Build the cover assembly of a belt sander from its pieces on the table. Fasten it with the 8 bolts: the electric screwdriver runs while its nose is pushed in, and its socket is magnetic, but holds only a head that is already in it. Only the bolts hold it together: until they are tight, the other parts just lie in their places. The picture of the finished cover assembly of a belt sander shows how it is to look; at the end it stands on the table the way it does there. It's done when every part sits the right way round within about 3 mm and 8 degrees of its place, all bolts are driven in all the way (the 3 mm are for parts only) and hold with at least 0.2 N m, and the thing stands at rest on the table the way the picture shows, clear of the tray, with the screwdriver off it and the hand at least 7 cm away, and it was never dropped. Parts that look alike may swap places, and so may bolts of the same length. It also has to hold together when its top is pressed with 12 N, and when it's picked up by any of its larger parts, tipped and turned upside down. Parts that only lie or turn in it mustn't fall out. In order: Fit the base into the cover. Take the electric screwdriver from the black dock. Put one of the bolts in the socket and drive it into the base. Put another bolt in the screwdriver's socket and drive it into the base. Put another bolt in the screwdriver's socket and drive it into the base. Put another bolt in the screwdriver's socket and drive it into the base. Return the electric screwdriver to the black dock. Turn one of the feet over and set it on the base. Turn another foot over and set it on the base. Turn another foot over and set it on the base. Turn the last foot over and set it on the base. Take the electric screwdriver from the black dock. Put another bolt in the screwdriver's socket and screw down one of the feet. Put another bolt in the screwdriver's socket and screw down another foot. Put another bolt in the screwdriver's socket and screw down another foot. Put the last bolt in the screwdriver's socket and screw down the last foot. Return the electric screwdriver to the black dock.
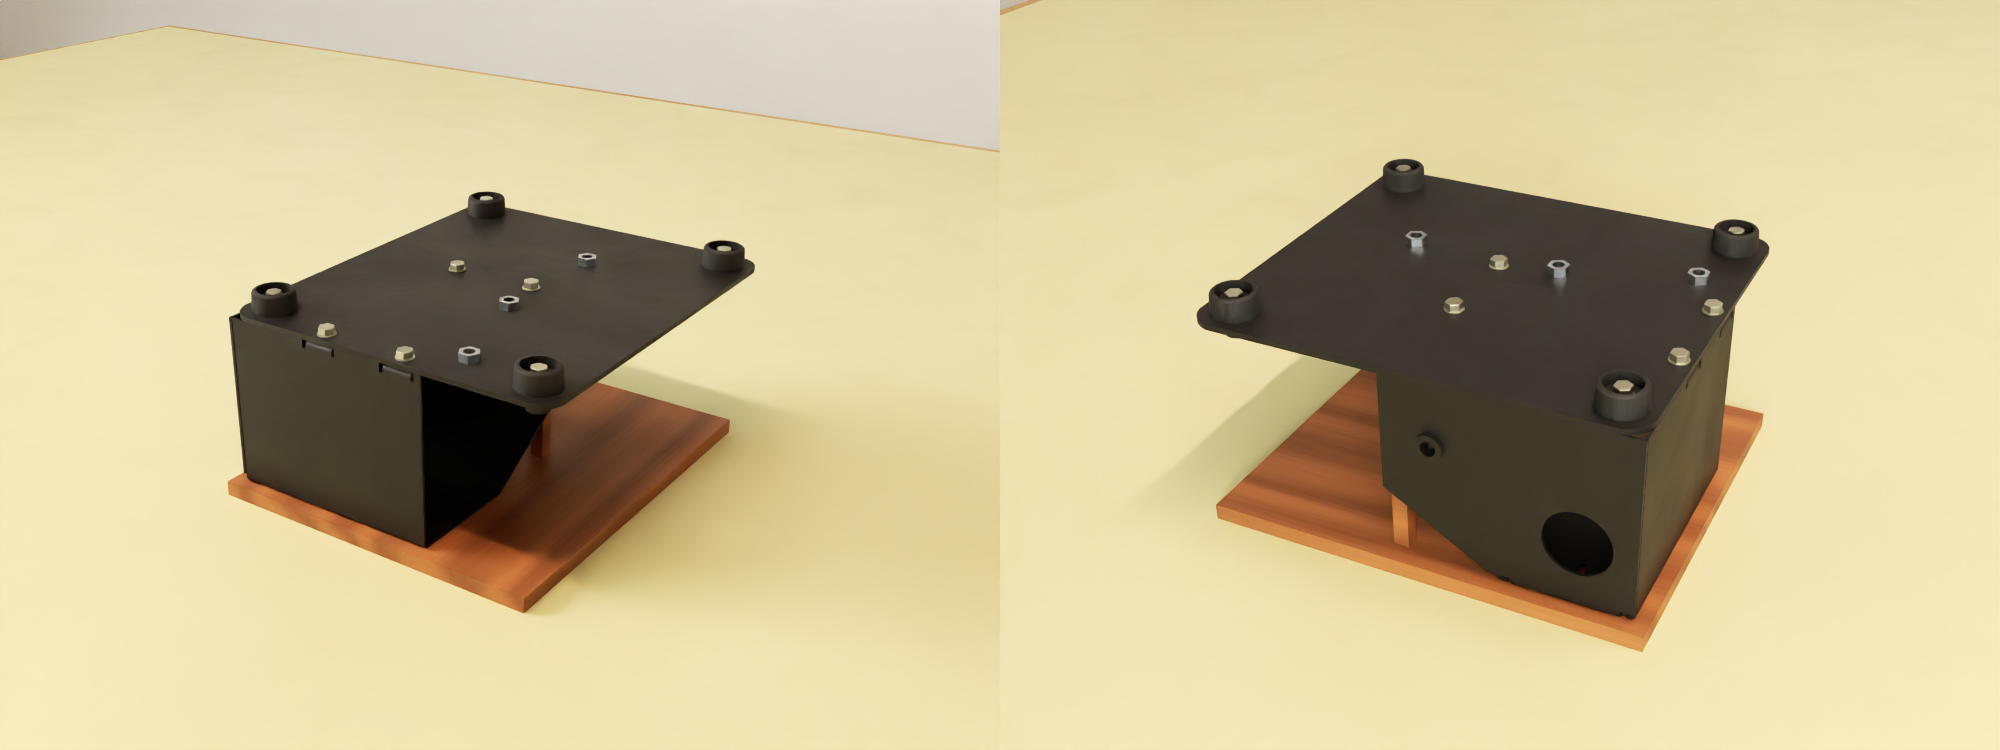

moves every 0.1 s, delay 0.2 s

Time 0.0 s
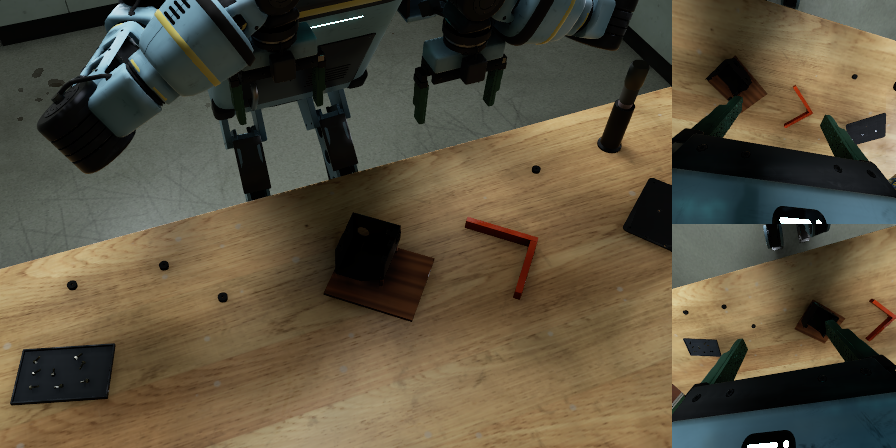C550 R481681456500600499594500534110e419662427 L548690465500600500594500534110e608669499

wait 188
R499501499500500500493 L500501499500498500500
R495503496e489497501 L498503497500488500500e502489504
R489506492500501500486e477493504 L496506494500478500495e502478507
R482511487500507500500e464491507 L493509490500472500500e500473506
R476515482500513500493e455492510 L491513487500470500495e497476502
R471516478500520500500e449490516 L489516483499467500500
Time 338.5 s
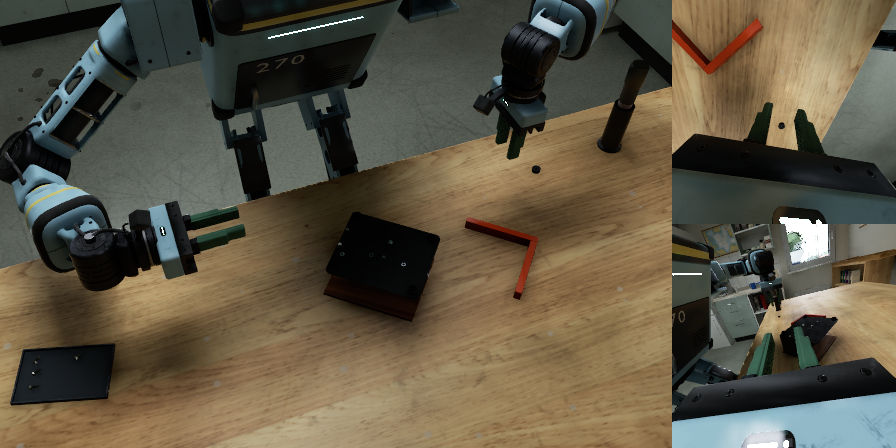C550 R464712428594500534534500406028e368723472 L579731485500600499466501594032e628672549

L532526518
L520536511501500500503
L508539504
L501532500500500499495
L499522500
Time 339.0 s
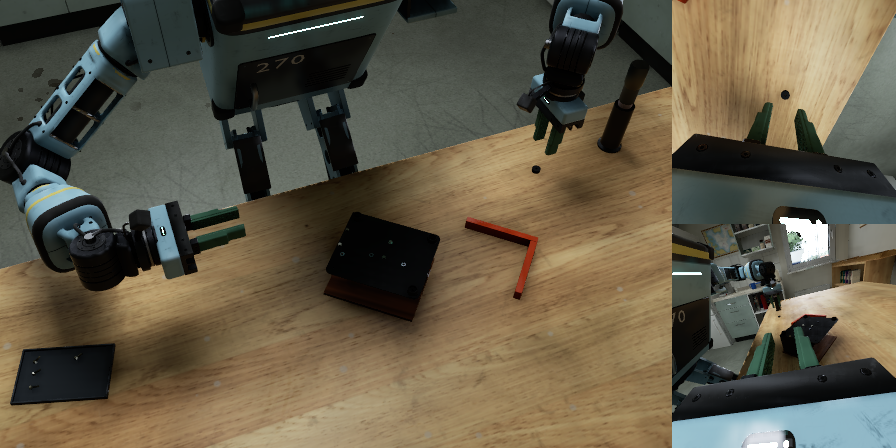C550 R464712428594500534534500406028e368723472 L601741497500600500466500594035e626676569

L500511500
hold
L500500500
hold
hold
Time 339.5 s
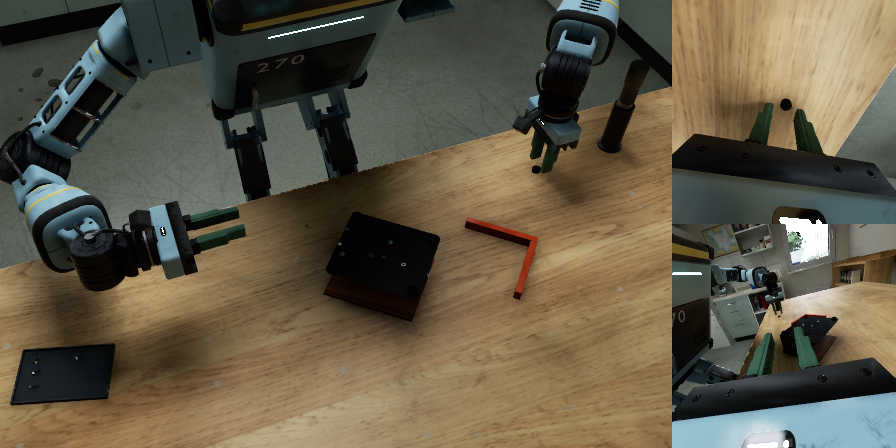C550 R464712428594500534534500406028e368723472 L601752497501600500466500594030e626678567

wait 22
L499501500
L498503500500500501500
L498505500
L498506500
L498506500
L499506500
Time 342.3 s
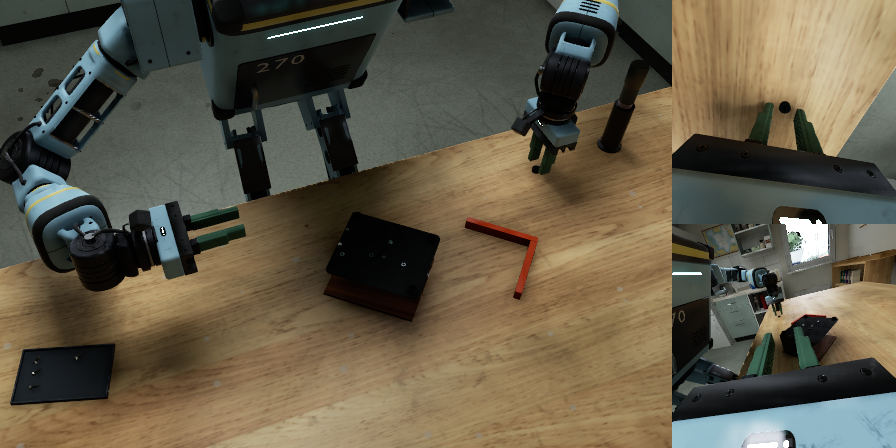C550 R464712428594500534534500406028e368723472 L601753497500600500466500594030e626678567

L500506500
L500505500e500497498
L500505500
L500506500
L500506500
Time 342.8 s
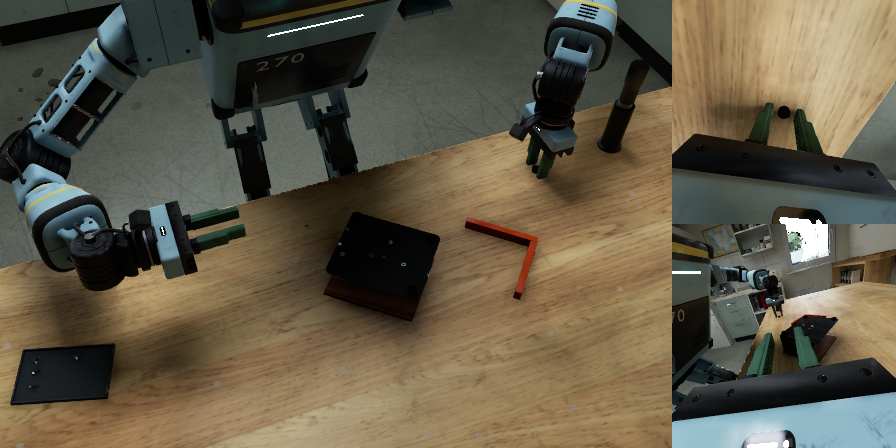C550 R464712428594500534534500406028e368723472 L600756497500600500466500594030e626678566

L500500500
hold
hold
hold
hold
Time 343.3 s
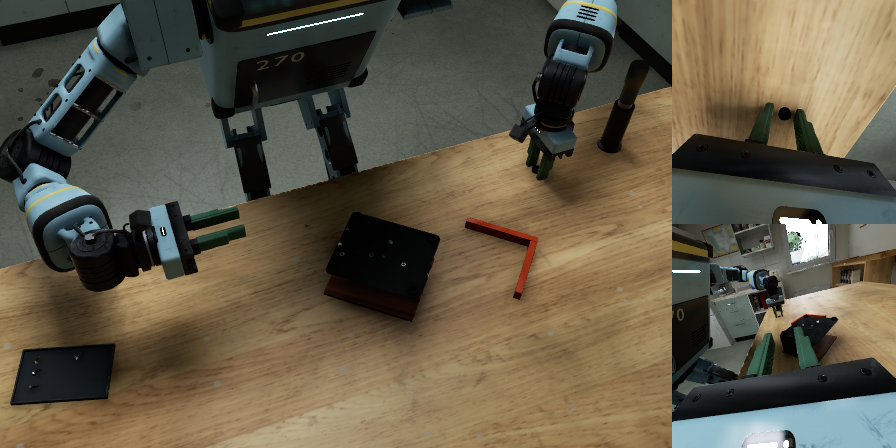C550 R464712428594500534534500406028e369722472 L600757497500600500466500594030e626678566

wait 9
L500498500
L500496500
hold
L499499500
hold
L500500500
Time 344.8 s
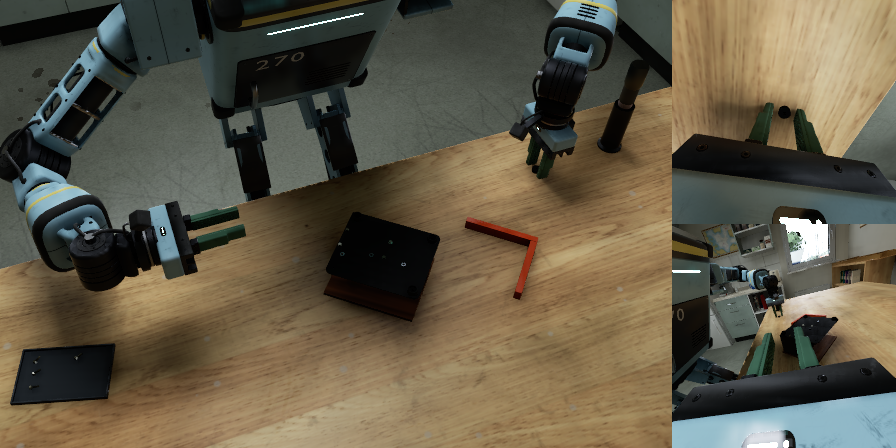C550 R464712428594500534534500406028e369722472 L600756497500600500466500594030e626678566

L500500500500500500479
hold
hold
hold
hold
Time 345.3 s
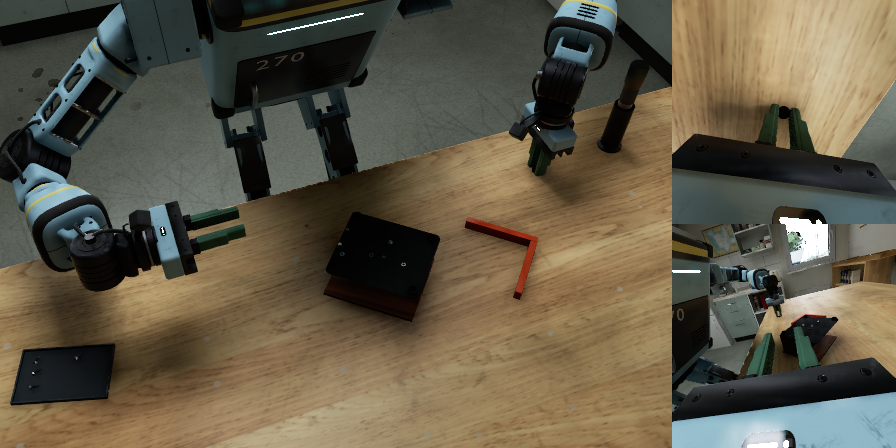C550 R464712428594500534534500406028e369722472 L600756497500600500466500594016e626678566

L500500500500500500493
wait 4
L500498500
L500495500
L500487500
L500477500
L500472500
L500471500
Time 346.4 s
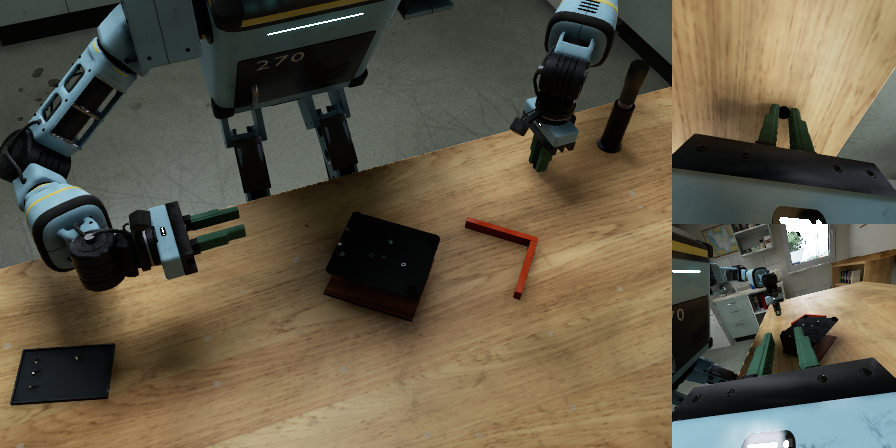C550 R464712428594500534534500406028e369722472 L600751497500600500466500594016e626677567

L500480500
L501492500
hold
L500500500
hold
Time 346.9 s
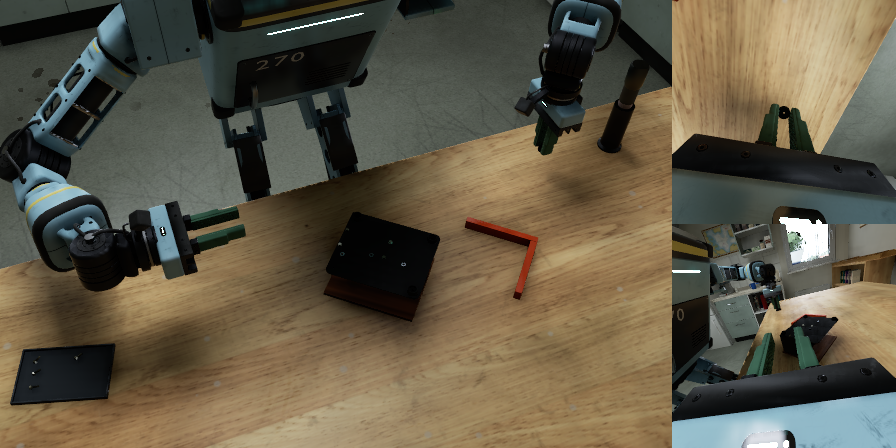C550 R464712428594500534534500406028e369722472 L600741497500600500466500594016e626676569

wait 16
R501500500 L499500499
R503500501 L495498497
R506500502500500500503 L489496493
R509500504 L482494487499500502500
R512500505500500500496 L476492483498500504500
R514500505 L469491480496500509500
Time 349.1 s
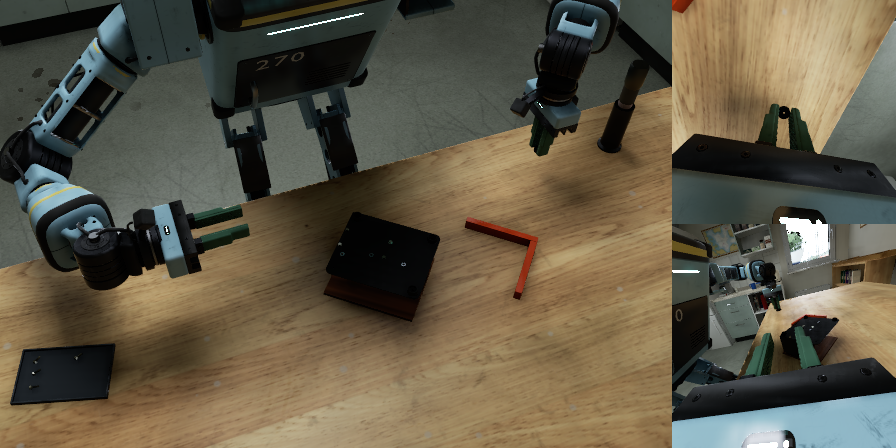C550 R466712429594500534534500406031e369723472 L598740495500600500466500594016e626676566

R517500507 L464490477494500515500
R520501508 L461488475493500518500e501497485
R522500509 L461488475493500519500
R524500509 L461487475492500521500
R524501509 L461487475491500522500
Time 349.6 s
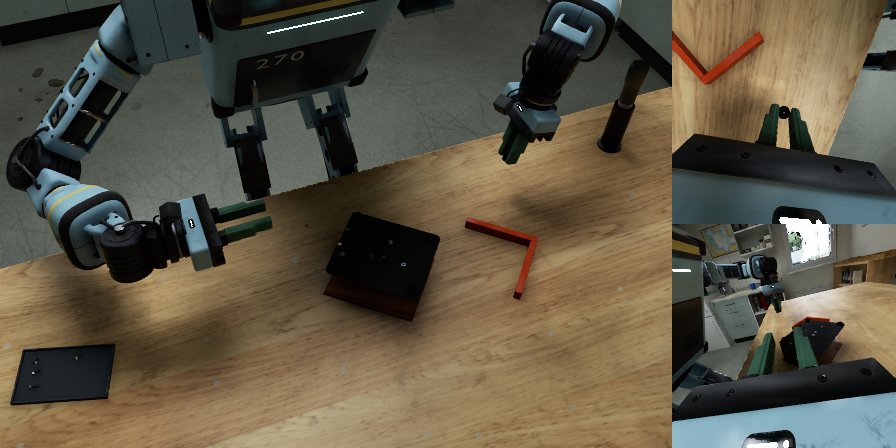C550 R476712432594500534534500406027e373725471 L578734483477597491466500594016e627675556

R523499509500500500503 L461486476491500523500
R523500510 L460486475491500523500e500504488
R524500509500500500496 L461486475490500524500
R524500509500500500495e512508492 L462485474490500524500
R524500509 L462485475490499524500e499514483
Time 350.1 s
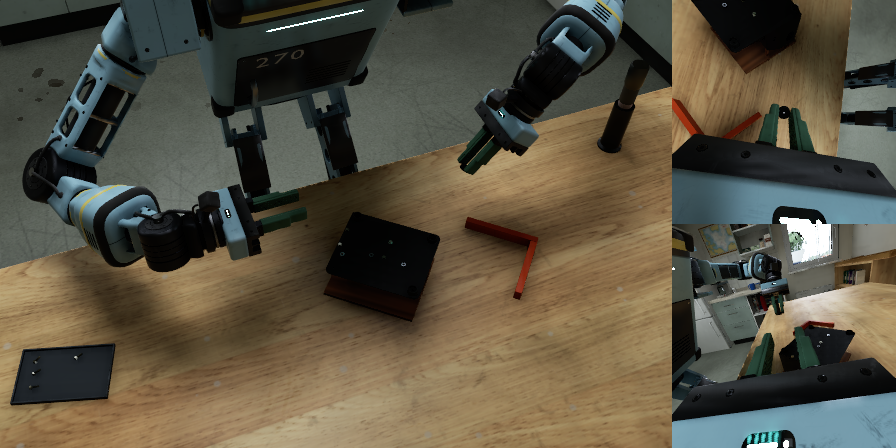C550 R489712437594500534534500406029e379728468 L556727470439577479467500594016e627677549

R524500509 L462483476491499524500
R523499509 L464482475491500523500
R522500509 L464484476491500522500
R520501508 L464485477491499521500
R517500507 L465486479492499520500
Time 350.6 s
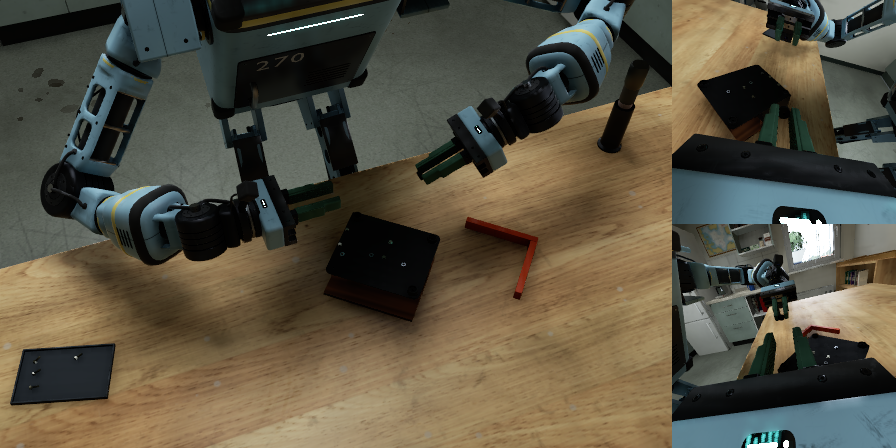C550 R502712442594500534534500406025e387732463 L535718457413539470467500594016e626685539

R514500506 L468489482493499519500
R511500504500500500503 L474492486493499516500
R508500503 L481496491495500511500
R506500502500501500497 L487498494497500507500
hold
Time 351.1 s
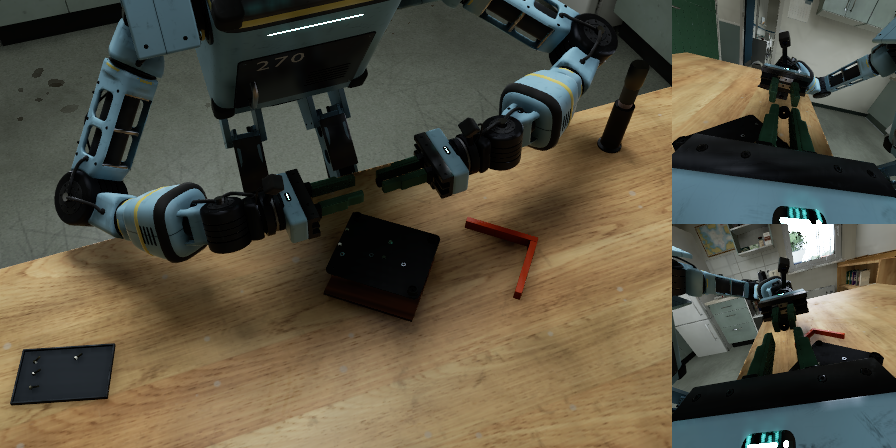C550 R511712445594500534534500406028e393734461 L518712448406504466466500594016e618706528

L498500500
hold
hold
hold
hold
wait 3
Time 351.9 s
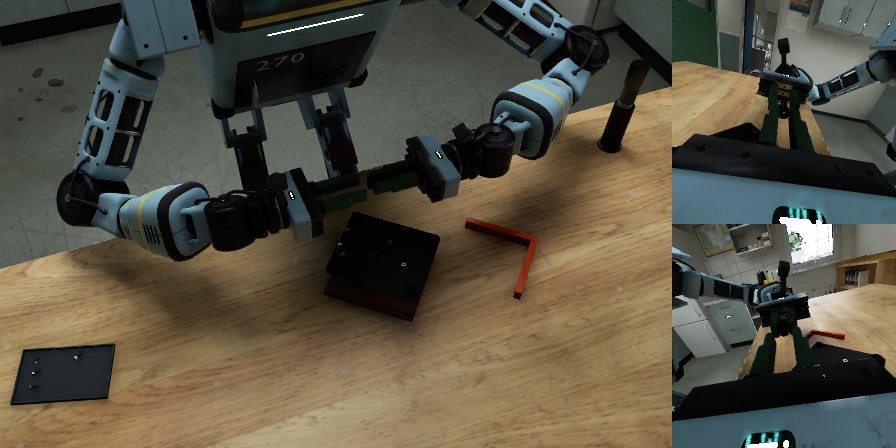C550 R512712446594500534534500406024e394734461 L515711447406500466466500594016e615711526

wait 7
R500500501500500500503
R502500501
R504500502500500500495
R505499502
R505499502
R505500502
R505500502
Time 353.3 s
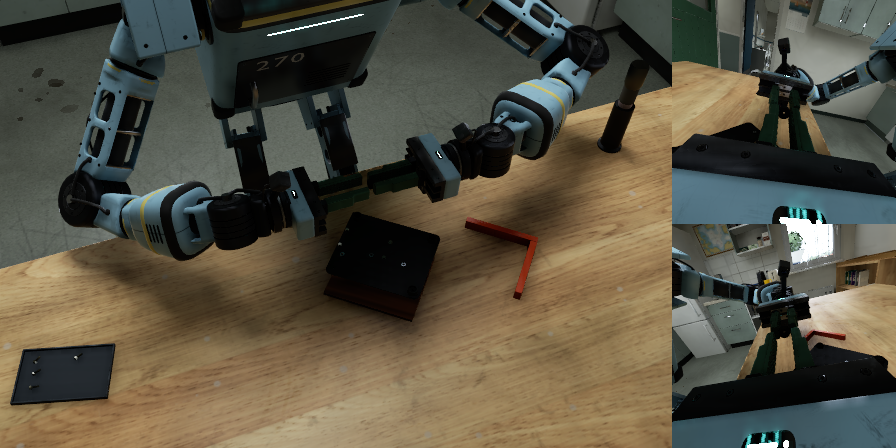C550 R513712446594500534534500406022e395735460 L515711447406500466466500594016e615711526

R505500502
R505500502
R500500500
hold
hold
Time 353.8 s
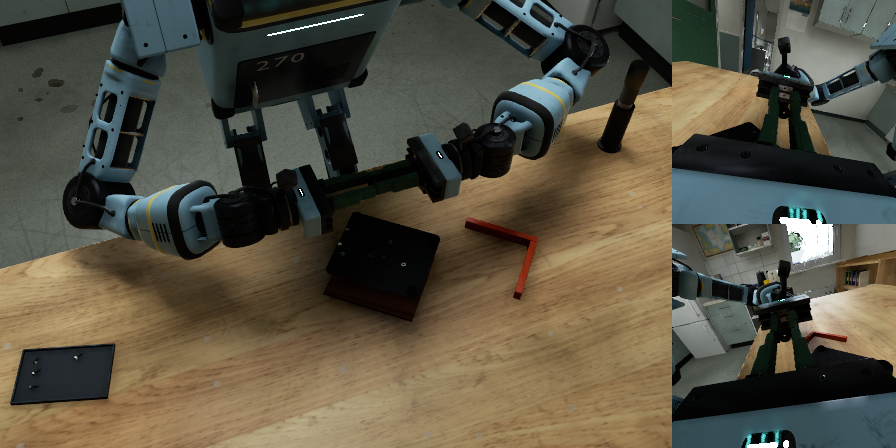C550 R515712447594500533533500406022e397735460 L516712447406500466466500594016e615711527

hold
hold
hold
R500500500500500500487
hold
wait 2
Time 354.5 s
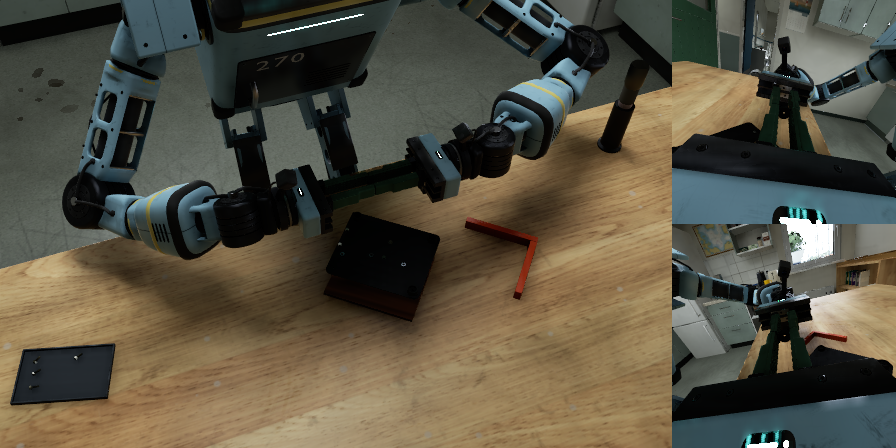C550 R515712447594500533533500406016e397735460 L515712447406500466466500594016e615711526

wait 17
L500500500500500500515
L500500500500500500513
hold
hold
L500500500
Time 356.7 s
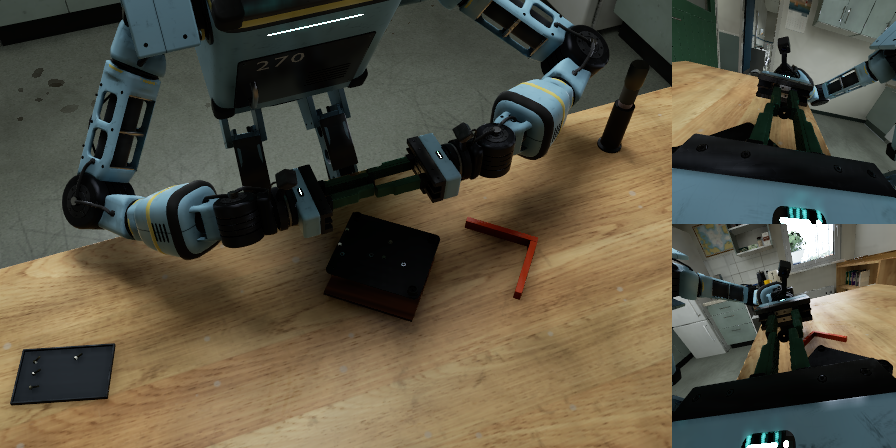C550 R515712447594500534534500406015e397735460 L515711447406500466466500594029e615711526

L505500502
L511500504
R498500499 L517500507
R496500498 L521500509500500500505
R496501498 L521499510
R498501497499500501500 L519497510
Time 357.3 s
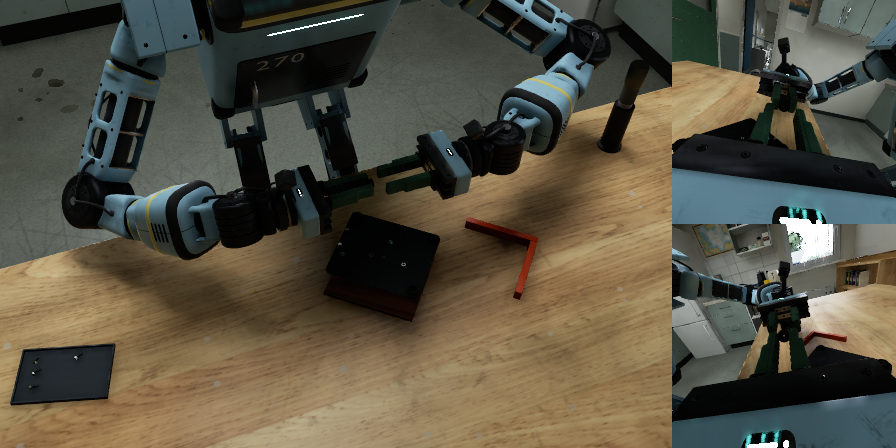C550 R514712447594500534534500406015e397735460 L521711449406500466466500594029e616710530

R499502496497500503500 L524496514501500497500
R499504495493499505500 L532495519503500492500
R498506495489499507500 L539496523505500488500
R497507494486499510500 L542496525507500486504
R497507492483498512500 L544496526508500484500
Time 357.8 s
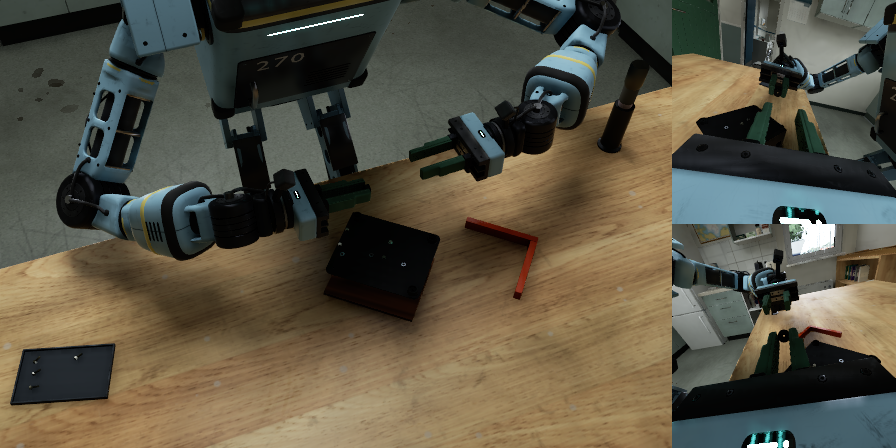C550 R513713445594508534534494406015e395733458 L536710457406509466466500594034e622703542

R496508491482497514500 L545496527508500483503
R495509490481496515500 L545496527508500481500
R495510489480495515500 L546496528509500480500
R494510488480493516500 L546496528510500480500
R493510487481492517500 L547497527510500479505
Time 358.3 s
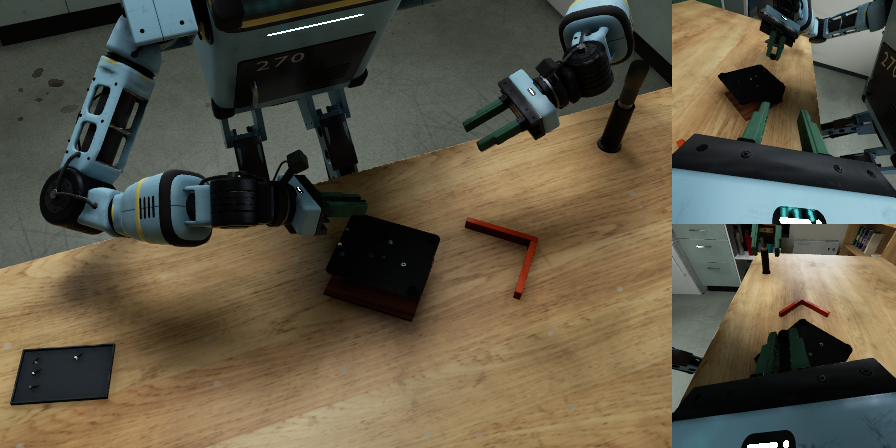C550 R511718440586542531543474414015e395721448 L561707471415543469465499594041e627683561

R492511486481491517500 L548497526509500478500
R492511486481490517500 L547496526509499479500
R492511486482489518500 L548495527510499479500
R492510487483488518500 L548495527510499478505
R492510487484487518500 L549495527509499479500
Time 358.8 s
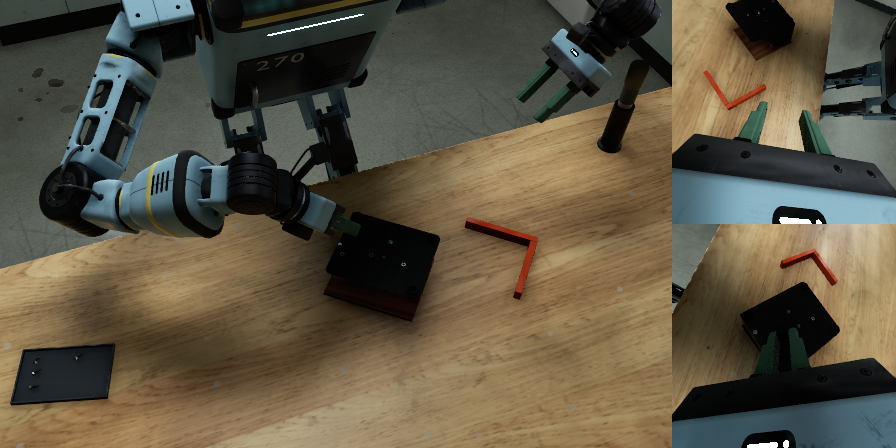C550 R507723432562576522567464435015e401709438 L587705486440577478462497592046e625673574

R492510488485487518500 L549494528509500479500
R493509490487488518500 L549494528509500480500
R493509491489488518500 L549493527508499481505e497499507
R493508493490488517500 L550493527507499482500
R494507495491488516500 L548493526507500484500
